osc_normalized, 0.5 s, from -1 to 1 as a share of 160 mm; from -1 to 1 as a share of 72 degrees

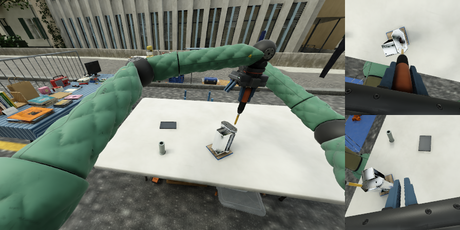R 914 -244 376, -26 56 -79, 91 42 0, 10. L 725 -276 403, 0 -1 -100, 3 -100 0, 29. Base. Camera 155 7 667, 82 12 -56, 14 -99 -1

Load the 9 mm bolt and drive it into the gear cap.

[0.000, 0.000, 0.000, 0.000, 0.000, 0.000, 0.82, -0.007, 0.037, -0.146, 0.000, 0.000, 0.000, 1.00, 0.000, 0.000, 0.000]
